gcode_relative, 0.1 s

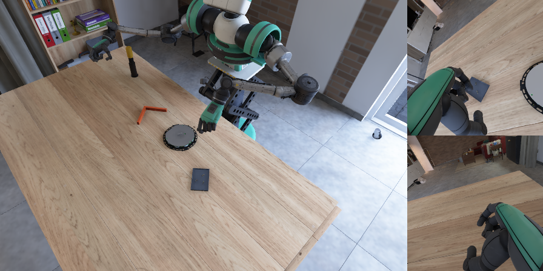R 552 -503 939, 32 72 -61, 92 -39 3, 26, tips 16 19 107, 17 75 107, 7 43 74, -10 40 66, -21 39 59. L 480 271 934, 1 0 -100, -99 -17 -1, 26, tips 16 -19 106, 16 -75 107, 6 -44 74, -10 -40 66, -21 -39 60. Base. Camera 1038 810 1774, -47 -47 -75, -72 70 1

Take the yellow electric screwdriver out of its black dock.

T1 G91 G1 X-9.7 Y-16.2 Z1.3 A3.4 B-1.8 C-0.1 S26.0
T2 G91 G1 X0.0 Y0.0 Z0.0 A0.0 B0.0 C0.0 S25.6
